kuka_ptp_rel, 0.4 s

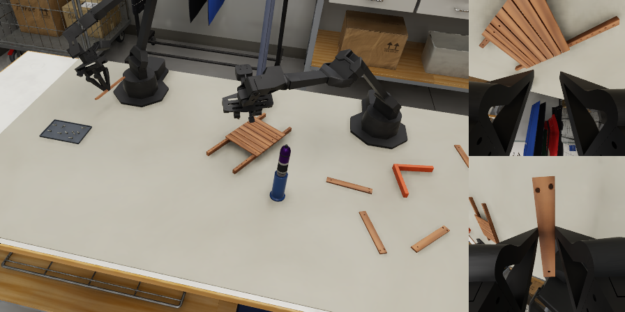R joints -42 -21 137 26 83 -34, 237 -512 124, 8 51 -85, -26 -82 -51, 20. L joints 53 46 39 30 104 82, 293 -5 146, -48 -15 -86, 39 -92 -6, 34. Camera 1261 138 887, -72 -12 -69, -21 98 4

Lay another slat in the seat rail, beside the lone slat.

R: PTP_REL {A1 12.18, A2 -3.23, A3 3.23, A4 12.36, A5 1.79, A6 6.18}
R: GRIP(14.9)
L: PTP_REL {A1 -3.64, A2 -1.93, A3 2.78, A4 11.09, A5 -0.45, A6 -11.80}
